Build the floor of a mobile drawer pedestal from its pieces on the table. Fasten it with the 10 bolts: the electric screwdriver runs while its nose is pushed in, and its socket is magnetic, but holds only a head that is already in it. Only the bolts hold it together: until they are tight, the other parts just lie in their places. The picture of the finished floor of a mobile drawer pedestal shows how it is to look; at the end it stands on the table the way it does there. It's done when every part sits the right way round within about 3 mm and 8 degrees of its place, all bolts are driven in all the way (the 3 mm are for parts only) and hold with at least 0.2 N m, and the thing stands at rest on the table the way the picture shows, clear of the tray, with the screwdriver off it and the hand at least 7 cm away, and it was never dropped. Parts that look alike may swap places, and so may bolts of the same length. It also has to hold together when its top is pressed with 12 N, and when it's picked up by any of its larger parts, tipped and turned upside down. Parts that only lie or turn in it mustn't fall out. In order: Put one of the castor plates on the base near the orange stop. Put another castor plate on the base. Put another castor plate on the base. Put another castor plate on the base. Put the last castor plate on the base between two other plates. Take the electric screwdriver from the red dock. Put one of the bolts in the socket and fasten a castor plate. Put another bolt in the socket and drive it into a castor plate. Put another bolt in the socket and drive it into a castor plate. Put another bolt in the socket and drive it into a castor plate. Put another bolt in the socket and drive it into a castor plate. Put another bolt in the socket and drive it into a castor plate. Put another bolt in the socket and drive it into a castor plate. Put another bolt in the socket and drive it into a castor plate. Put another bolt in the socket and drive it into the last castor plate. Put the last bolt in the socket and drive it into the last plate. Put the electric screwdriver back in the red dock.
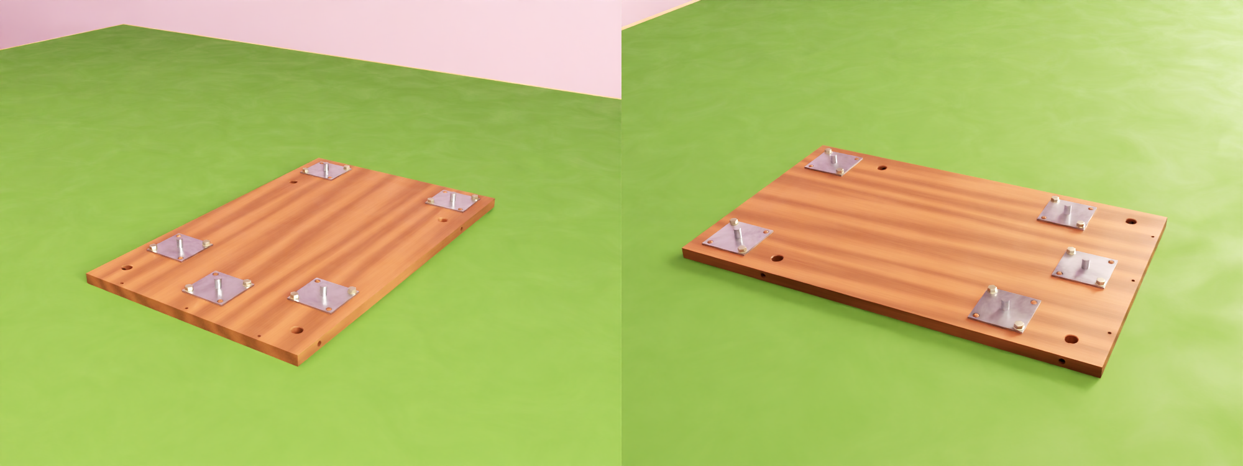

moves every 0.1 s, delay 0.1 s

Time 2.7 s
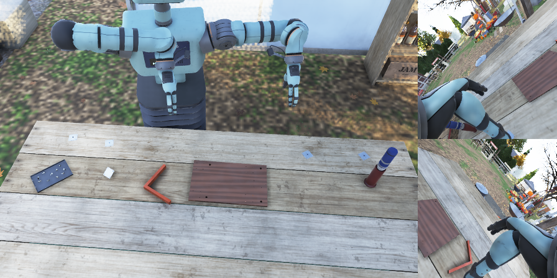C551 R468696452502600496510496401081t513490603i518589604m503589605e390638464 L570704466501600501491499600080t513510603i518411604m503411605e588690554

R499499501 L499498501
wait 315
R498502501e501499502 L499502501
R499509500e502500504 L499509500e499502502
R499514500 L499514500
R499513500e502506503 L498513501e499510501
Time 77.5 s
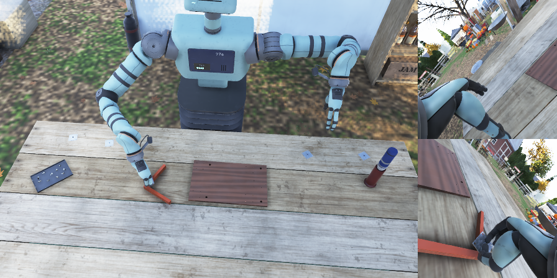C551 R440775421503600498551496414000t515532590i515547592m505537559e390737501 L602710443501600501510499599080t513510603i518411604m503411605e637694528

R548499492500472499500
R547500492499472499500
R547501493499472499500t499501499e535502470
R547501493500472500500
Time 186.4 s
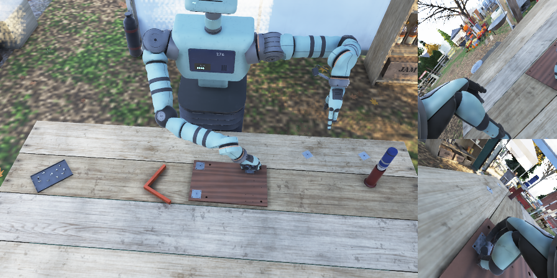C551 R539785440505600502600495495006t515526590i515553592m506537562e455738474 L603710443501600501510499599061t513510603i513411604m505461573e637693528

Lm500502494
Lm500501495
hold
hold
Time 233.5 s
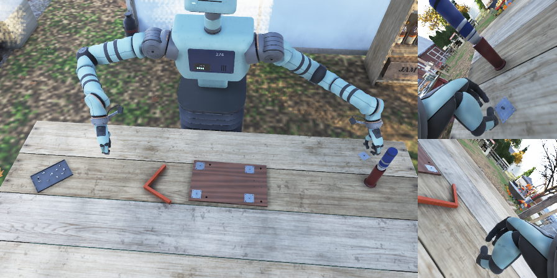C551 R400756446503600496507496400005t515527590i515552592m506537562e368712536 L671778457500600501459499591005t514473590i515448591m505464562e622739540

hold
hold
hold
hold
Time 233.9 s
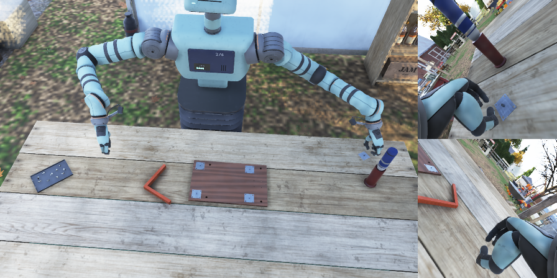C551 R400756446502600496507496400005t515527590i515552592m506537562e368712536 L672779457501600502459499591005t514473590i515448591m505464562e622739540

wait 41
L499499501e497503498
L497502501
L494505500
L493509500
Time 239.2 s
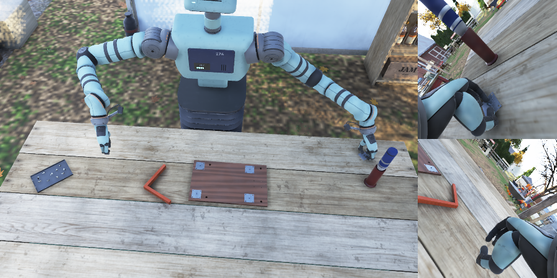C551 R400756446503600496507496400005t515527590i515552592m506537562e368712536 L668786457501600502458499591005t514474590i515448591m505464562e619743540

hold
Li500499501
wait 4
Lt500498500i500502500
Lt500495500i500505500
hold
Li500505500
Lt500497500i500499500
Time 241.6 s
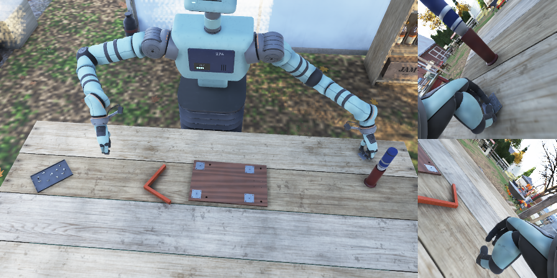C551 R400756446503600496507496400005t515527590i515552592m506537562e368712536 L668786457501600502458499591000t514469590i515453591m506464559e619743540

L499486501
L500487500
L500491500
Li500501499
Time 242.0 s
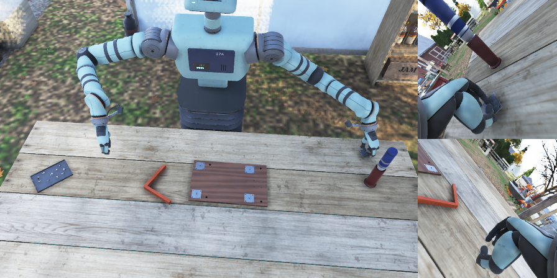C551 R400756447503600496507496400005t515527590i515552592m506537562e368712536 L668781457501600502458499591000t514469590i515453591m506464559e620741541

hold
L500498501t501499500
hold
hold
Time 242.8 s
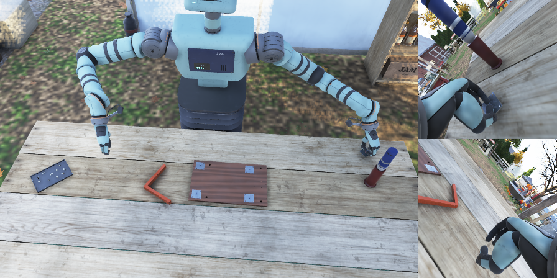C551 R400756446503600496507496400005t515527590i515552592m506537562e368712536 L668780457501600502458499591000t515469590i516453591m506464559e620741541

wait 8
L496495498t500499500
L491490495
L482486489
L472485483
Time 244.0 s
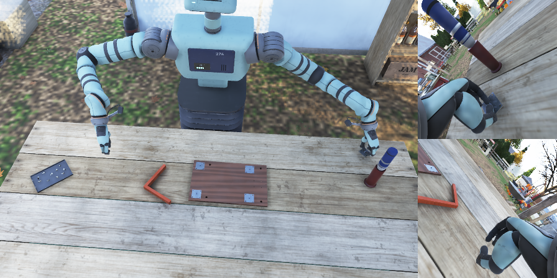C551 R400756447502600496507496400005t515527590i515552592m506537562e368712536 L665778455501600502458499591000t515469590i516453591m506464559e621740541

L463488478e497506491
L457493476
L455497477
L455497479
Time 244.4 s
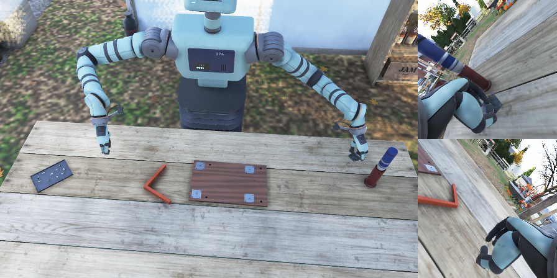C551 R400756446502600496507496400005t515527590i515552592m506537562e368712536 L648774445502600502458499591000t515469590i516453591m506464559e620743537

L455498480
L455500480500501501500
L454500480500502501500e489514479
L452500481500503500500
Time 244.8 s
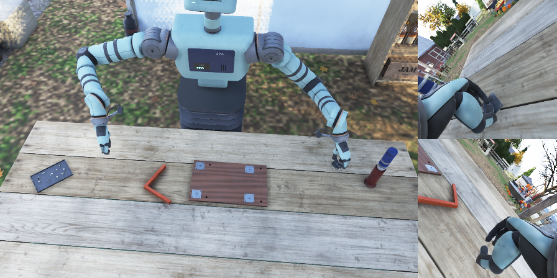C551 R400756447502600496507496400005t515527590i515552592m506537562e368712536 L627774435501600502458499591000t515469590i516453591m506464559e617747531

L451499483500505500500
L451499484500507501500
L452499486499509501500
L451499488500510501500
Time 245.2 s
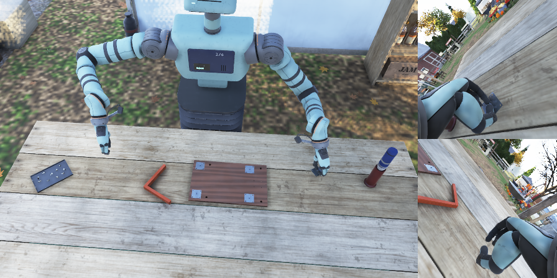C551 R400756446503600496507496400005t515527590i515552592m506537562e368712536 L605775428502600502466499594000t515469590i516453591m506464559e611752521

L452499490500510500500
L452500491500511500500
L453501492500511501500
L453501494500511501500
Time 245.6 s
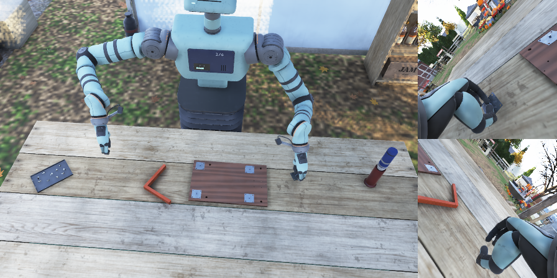C551 R400756446503600496507496400005t515527590i515552592m506537562e368712536 L583775423502600501482499598000t515469590i516453591m506464559e605756513

L452500495500511501500
L452500494500511501500
L454504496500510501500
L457508498500509501500
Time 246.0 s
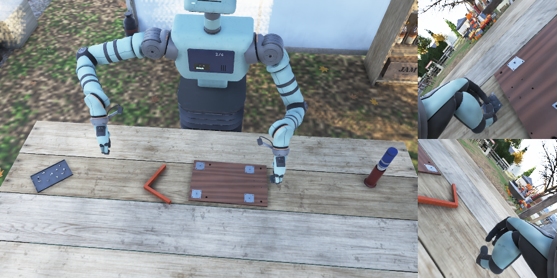C551 R399756446503600496507496400005t515527590i515552592m506537562e368712536 L561776420502600501498499600000t515469590i516453591m506464559e597759505

L466509498499507501500
L478508499499505501500
L489505500t499499500
L497501500500501500500
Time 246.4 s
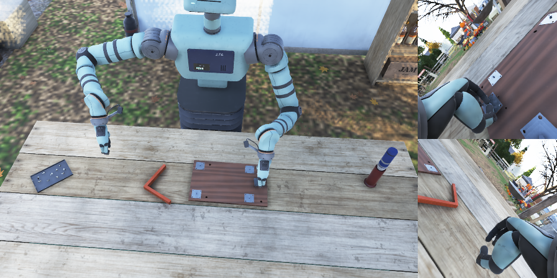C551 R399756446503600496507496400005t515527590i515552592m506537562e368712536 L548781420502600501508499600000t515469590i516453591m506464559e591761502

hold
L501499501i500502500
hold
hold
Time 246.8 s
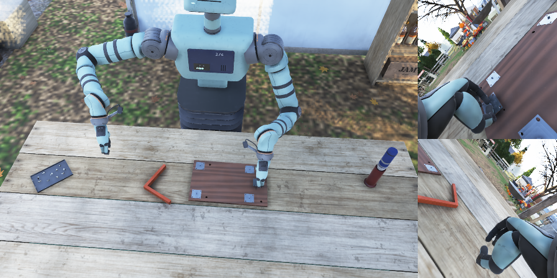C551 R399756446503600496507496400005t515527590i515552592m506537562e368712536 L547781419502600501508499600000t514468591i516454591m506464559e590761501

hold
hold
Lt501498499
hold
hold
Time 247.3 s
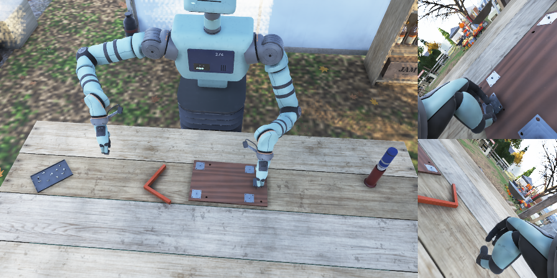C551 R399756446503600496507496400005t515527590i515552592m506537562e368712536 L547781419502600501508499600000t514468591i516454592m506464559e590761501

hold
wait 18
L501499501
L501501502
L501502502
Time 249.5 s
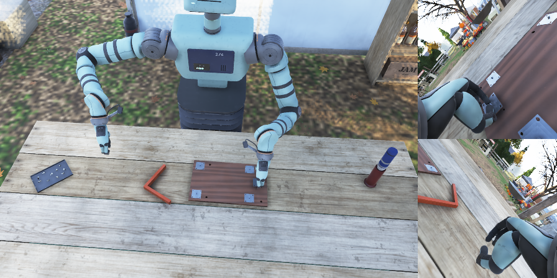C551 R399756446503600496507496400005t515527590i515552592m506537562e368712536 L547781420502600501508499600000t515468590i516454592m506464559e590761501

L501504502500501500500
L501504502
L500503501
L500502501
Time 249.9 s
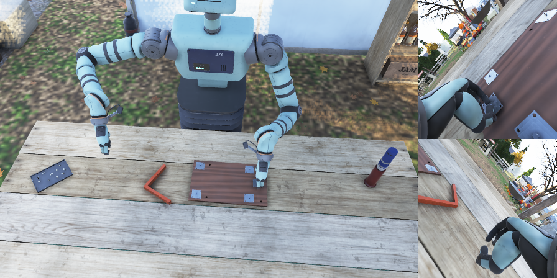C551 R399756446503600496507496400005t515527590i515552592m506537562e368712536 L547783420502600501509499600000t515468590i516454592m506464559e591761502

L501501501
hold
hold
hold
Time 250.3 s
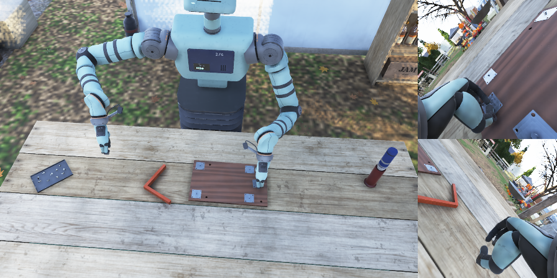C551 R399756447503600496507496400005t515527590i515552592m506537562e368712536 L547784420502600501509499600000t515468590i516454591m506464559e591761503

hold
hold
hold
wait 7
L502500500500502501500
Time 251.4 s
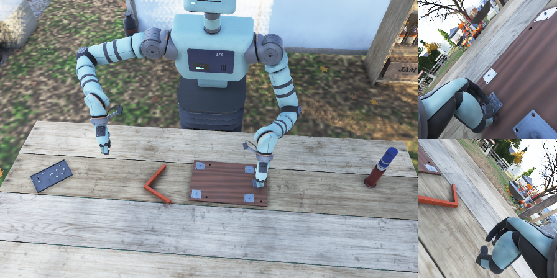C551 R399756446503600496507496400005t515527590i515552592m506537562e368712536 L547784420502600501509499600000t515468590i516454591m506464559e591761503

L502499500500506501500
L503499500500508500500t500499500
L503499499500508500500
L502499499499505500500
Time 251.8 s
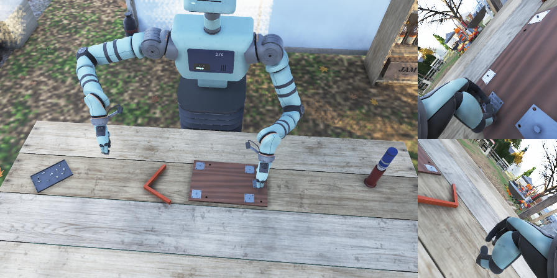C551 R399756447503600496507496400005t515527590i515552592m506537562e368712536 L548784420502600501518499598000t515468590i516454591m506464559e593760502

hold
hold
Li500501500
hold
hold
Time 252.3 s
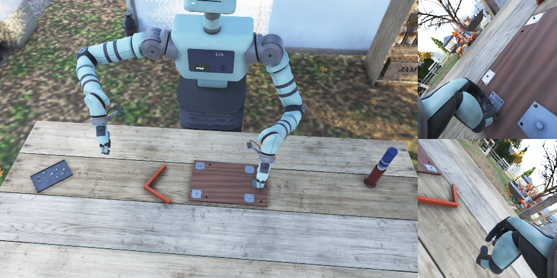C551 R399756447503600496507496400005t515527590i515552592m506537562e368712536 L548784420502600500521500598000t515467590i516455591m506464559e595759502

Lt500499500
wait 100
L500499501
L500498501t500501500i500499500
Lt500502500i500498500
Lt500503500i500497500
L499498501t500503500i499496500
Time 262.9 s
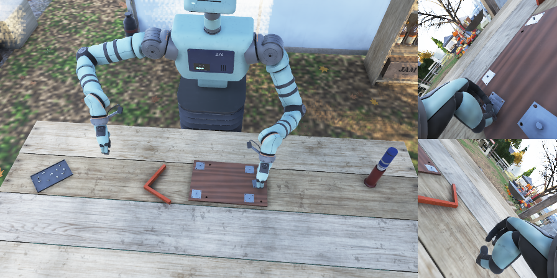C551 R399756446503600496507496400005t515527590i515552592m506537562e368712536 L548784420502600500521499598000t514468590i516455591m506464559e595759502

L498498501t500504500i499494500m500500502
L498499501m500500503
L498499501t500503500m500500502
L499500501m500500502
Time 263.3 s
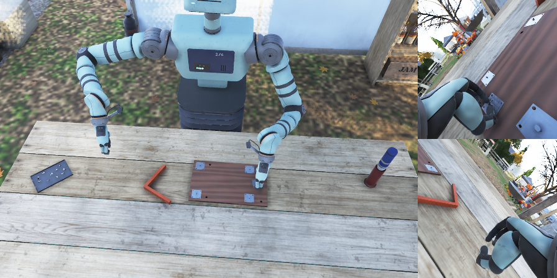C551 R399756446503600496507496400005t515527590i515552592m506537562e368712536 L547784420502600500521499598003t514472590i515449591m506464560e594759502

L500500501
hold
hold
Li500500501
hold
Lt501501501
L501500501
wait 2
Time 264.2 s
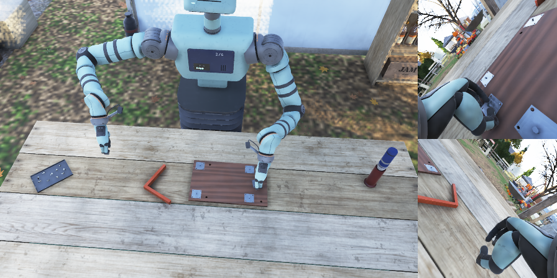C551 R399756447503600496507496400005t515527590i515552592m506537562e368712536 L547784420502600500521500598005t515473590i515448592m506464562e594759502

hold
hold
hold
Lt500500501
hold
hold
hold
hold
hold
Li499499500
hold
hold
hold
hold
hold
hold
hold
Lt500501500
hold
hold
Lt499501501i499500501
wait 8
Lt500501500
hold
hold
hold
Lt501501501i500499500
hold
hold
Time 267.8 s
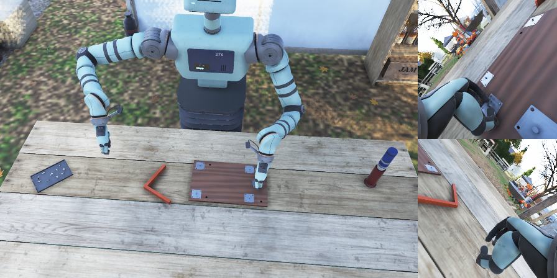C551 R399756447503600496507496400005t515527590i515552592m506537562e368712536 L547784420502600500521500598005t514474590i515448592m506464562e594759502

hold
hold
hold
hold
Lt500501501
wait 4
Li500500501
Lt501500501
hold
Li499500500
Lt500499500i500503500
Lt500496500i501505500
hold
Li501505500
Lt500498500i500505500
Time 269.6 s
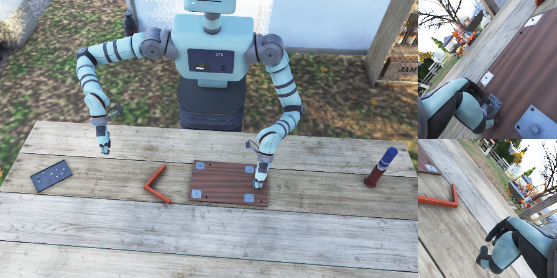C551 R399756447503600496507496400005t515527590i515552592m506537562e368712536 L547784420502600500521500598000t515471590i516452592m506464562e594759502

Lt500503500i500505500
Lt500501500i500500499
Lt500500499m500500499
Lt500498500i500501500m500500498
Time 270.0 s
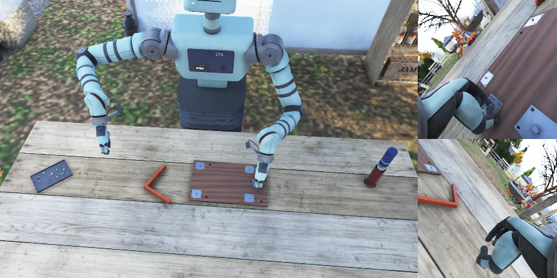C551 R399756446503600496507496400005t515527590i515552592m506537562e368712536 L547784420502600500521500598000t515471590i516455591m506464562e594759502

Li500501500
Lt500498500m500500498
Li500501500
hold
Lm500500499
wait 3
L501499501501501500500
L501499501501503500500
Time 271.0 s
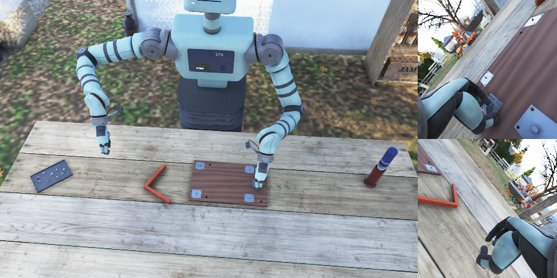C551 R399756447503600496507496400005t515527590i515552592m506537562e368712536 L547784420502600501521499598000t515470590i516455591m506464559e594759502

L502499500500504500500
L502498500499504500500
L501498499500505500500
L501499499500505500500
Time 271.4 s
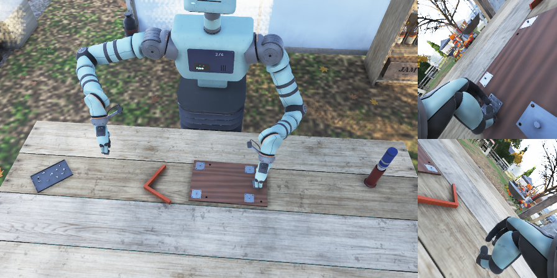C551 R399756446503600496507496400005t515527590i515552592m506537562e368712536 L547784420502600500527499596000t515470590i516455592m506464559e595758501

L501499500500504500500i500502499
L501499501500504500500
L500499500500504500500
L500499500500503500500
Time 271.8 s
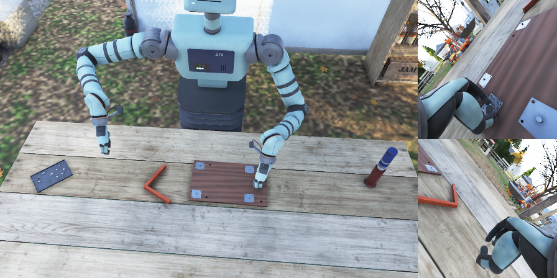C551 R399756446503600496507496400005t515527590i515552592m506537562e368712536 L547784419502600501533499594000t515470590i516455591m506464559e597757501

L501499500500502501500
L501499500500502501500
L500499501500502500500
hold
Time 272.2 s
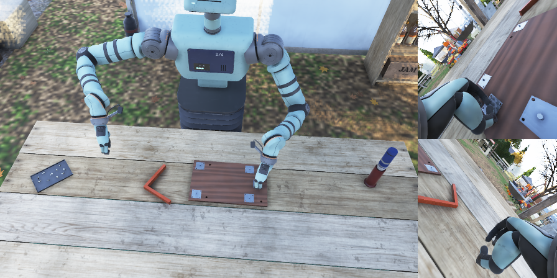C551 R399756447503600496507496400005t515527590i515552592m506537562e368712536 L547784419502600501537499593000t515470590i516455591m506464559e598756500

hold
hold
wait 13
Lt500499500i500501500
Lt500500499i500501500
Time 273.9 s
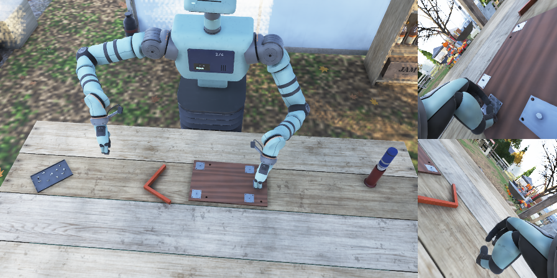C551 R399756446503600496507496400005t515527590i515552592m506537562e368712536 L547784419502600501537499593000t515470590i516455591m506464559e598756500

Lt500501500i500499500
Lt500502500i500498500
Lt500502500i499497500
Lt500503500i499496500
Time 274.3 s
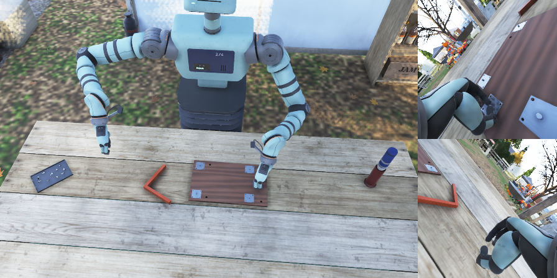C551 R399756446503600496507496400005t515527590i515552592m506537562e368712536 L547784419502600501537499593000t514472590i516455591m506464559e598756500

Lt500503500
Lt500501500
Li499497500m500500501
hold
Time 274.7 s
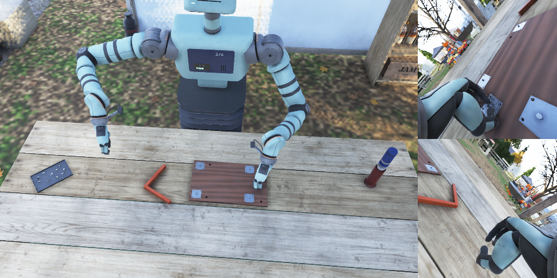C551 R399756446503600496507496400005t515527590i515552592m506537562e368712536 L547784419502600501537499593004t514474590i515451592m506464559e598756500

Li500498500
Li500499500
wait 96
L501494501t500505500i499494500m500500501
L501487501t499510501i498488500m500500502
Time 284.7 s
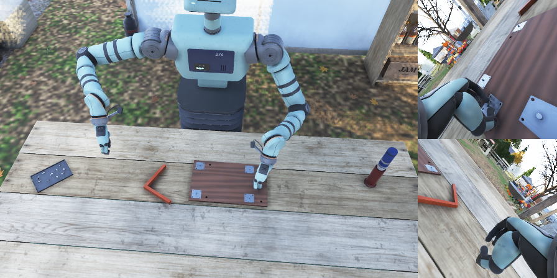C551 R399756446503600496507496400005t515527590i515552592m506537562e368712536 L547784419502600501537499593005t514474590i515448591m506464560e598756500

L501476502t499515501i498484500
L500463502t499515504i499483505
L500457501t499516510i499482512m499500501
L500456500t500516512i500482512
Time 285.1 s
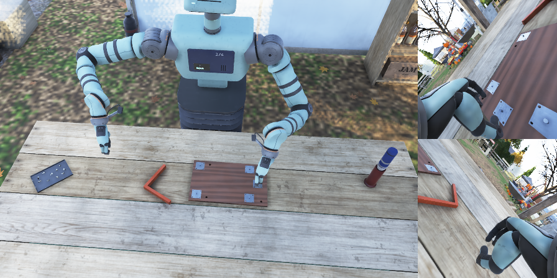C551 R399756446503600496507496400005t515527590i515552592m506537562e368712536 L547772420502600500537499593030t513490593i513429595m506464561e600754497

L501462499t501517508i500486506
L501472500t501513503
L501483501t499507500i500497499
L501492501
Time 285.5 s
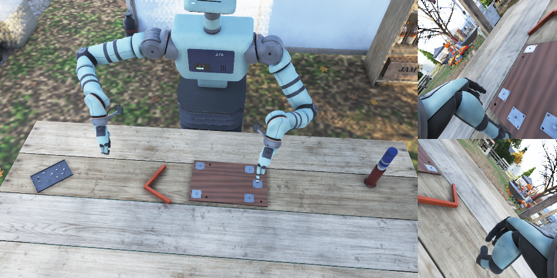C551 R399756446503600496507496400005t515527590i515552592m506537562e368712536 L547757419502600500537499593058t514509604i513412604m505464562e602747489

hold
hold
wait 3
L505500498498500500500
L517503492495498499500e500506510
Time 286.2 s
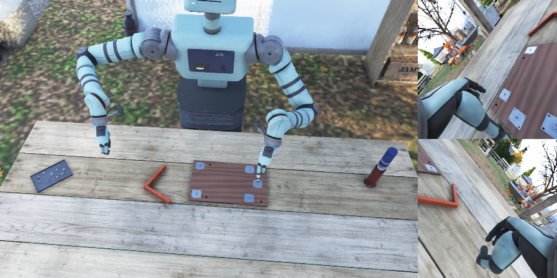C551 R399756446503600496507496400005t515527590i515552592m506537562e368712536 L547757419502600501537499593060t513510603i513411603m505464562e603746488

L534507485490495496500
L555511480484492491500e508510528
L577512480480491484500e510512538
L598511487478491474500e511510545
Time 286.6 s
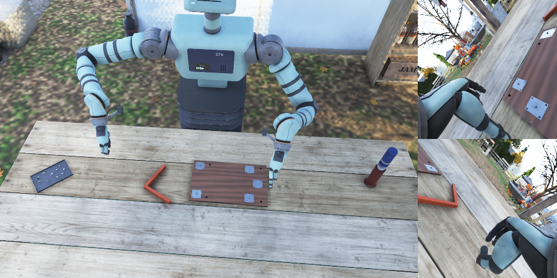C551 R399757446503600496507496400005t515527590i515552592m506537562e368712536 L562760412509599486531510594060t512510603i513411603m505464562e605750496

L613507498478492464500e512506551
L618499513482494454500e511503553
L614491527488496448500e509500551
L600485536494498447500e506497547
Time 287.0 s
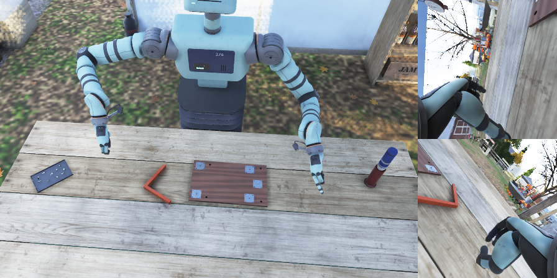C551 R400756447503600496507496400005t515527590i515552592m506537562e368712536 L617761410563567461533523592060t512510603i513411603m505464562e612751523

L579482538500499450500e503496541
L557482534503500458500e501496531
L536486525503500471500
L518492513502499484500
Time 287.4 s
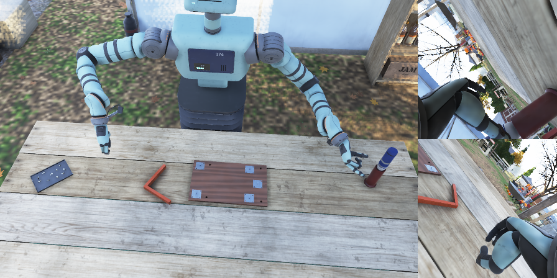C551 R400756447503600496507496400005t515527590i515552592m506537562e368712536 L648754423590518460541500591060t512510603i513411603m505464562e614749536

L506497505501499494500
hold
hold
hold
